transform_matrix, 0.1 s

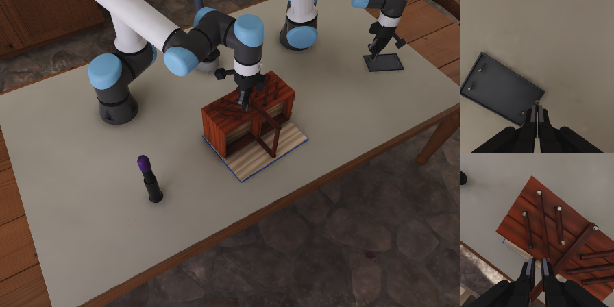R 443 -84 235, 0 0 -100, -68 74 0, 13. L 362 591 72, 6 -5 -100, 15 -99 6, 2. Camera 1093 -509 1119, -48 27 -83, 49 87 0
right matrix: -0.738 -0.675 0.001 0.443 -0.675 0.738 -0.002 -0.084 0.000 -0.002 -1.000 0.235; gripper: 0.013
left matrix: 0.987 0.151 0.061 0.362 0.154 -0.987 -0.051 0.591 0.052 0.060 -0.997 0.072; gripper: 0.002

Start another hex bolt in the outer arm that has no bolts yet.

right matrix: -0.480 -0.877 0.001 0.442 -0.877 0.480 -0.002 -0.045 0.001 -0.002 -1.000 0.247
left matrix: 0.984 -0.021 0.176 0.371 0.011 -0.983 -0.182 0.549 0.177 0.181 -0.967 0.095; gripper: 0.000
